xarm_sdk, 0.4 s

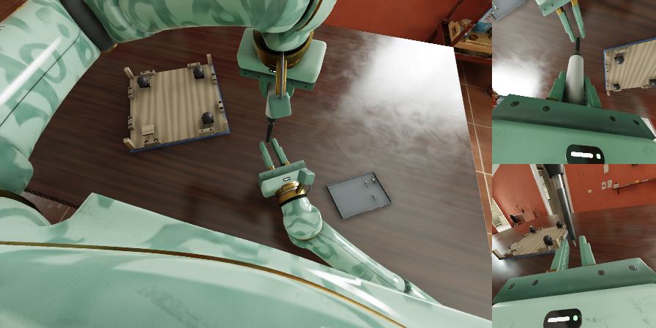R 421 44 854, 82 58 0, 58 -82 0, 20. L 434 49 1023, 31 0 -95, 0 100 0, 30. Base. Camera 137 18 1321, 42 13 -90, 29 -96 0
right.set_servo_cartesian([420.6, 43.5, 854.2, 84.1, -89.8, 131.3])
right.set_gripper_position(158)
left.set_servo_cartesian([433.9, 48.7, 1023.5, -179.9, 18.4, 179.9])
left.set_gripper_position(229)
base.move(0.0, 0.0, 0.0)

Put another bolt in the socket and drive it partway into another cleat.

right.set_servo_cartesian([400.6, 11.8, 846.7, 185.8, -84.4, 29.3])
left.set_servo_cartesian([442.1, 61.9, 1039.2, -179.9, 18.3, 179.1])
left.set_gripper_position(0)
